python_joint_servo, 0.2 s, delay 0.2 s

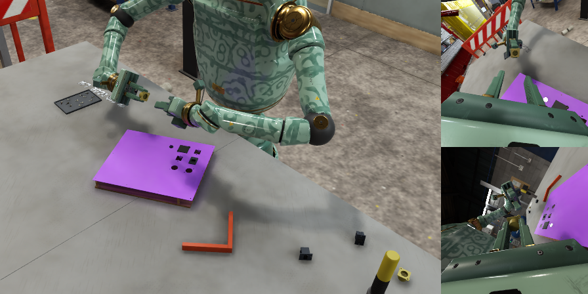R joints 43 54 -69 97 -24 63 -88, 403 -104 167, -1 99 14, 60 12 -79, 20. L joints 49 47 -58 113 124 -50 -93, 421 37 192, 0 -94 -35, -67 26 -69, 42. Torso joints 303. Base. Camera 1137 946 972, -57 -53 -63, -71 71 4
right.servo_j([0.750, 0.939, -1.213, 1.701, -0.421, 1.096, -1.530])
right.gripper.move(0.020)
left.servo_j([0.857, 0.823, -1.013, 1.967, 2.167, -0.869, -1.621])
left.gripper.move(0.042)
torso.move(0.303)
base.move(0.000, 0.000, 0.000)

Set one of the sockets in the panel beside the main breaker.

right.servo_j([0.688, 0.675, -1.133, 1.561, -0.407, 1.131, -1.736])
right.gripper.move(0.000)
left.servo_j([0.858, 0.824, -1.013, 1.969, 2.165, -0.868, -1.620])
